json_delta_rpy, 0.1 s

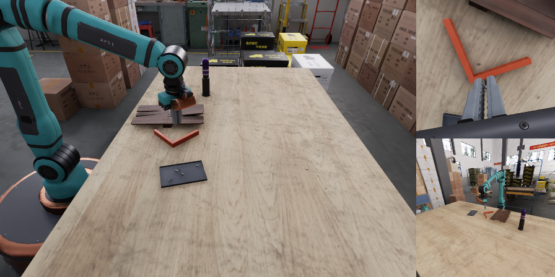R 588 -101 97, -3 7 -100, 88 47 0, 6. Base. Camera 601 -898 572, 10 81 -58, 99 -14 -1

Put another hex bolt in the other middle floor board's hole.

{"arm": {"position": {"x": -5.3, "y": 19.4, "z": -0.8}, "rotation": {"roll": -3.2, "pitch": -3.1, "yaw": 6.5}, "grip": 0.00}}
